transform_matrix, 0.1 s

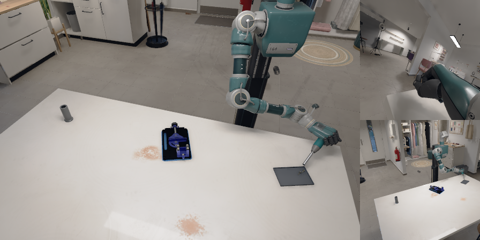R 398 284 53, 37 56 -74, 73 32 61, 0, tips 34 65 101, 20 40 66, 5 37 68, -9 30 68, -21 28 68. Base. Camera 1165 -444 886, -75 -1 -66, -2 100 0
matrix: -0.580 0.725 0.371 0.398 0.761 0.321 0.563 0.284 0.290 0.609 -0.738 0.053; gripper: 0.000; thumb: 0.034 0.065 0.101; index: 0.020 0.040 0.066; middle: 0.005 0.037 0.068; ring: -0.009 0.030 0.068; little: -0.021 0.028 0.068
base: 0.000 0.000 0.000

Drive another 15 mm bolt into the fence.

matrix: -0.580 0.725 0.371 0.403 0.764 0.326 0.557 0.281 0.283 0.607 -0.743 0.053; thumb: 0.033 0.066 0.101; index: 0.020 0.047 0.056; middle: 0.004 0.043 0.055; ring: -0.011 0.042 0.046; little: -0.021 0.038 0.045
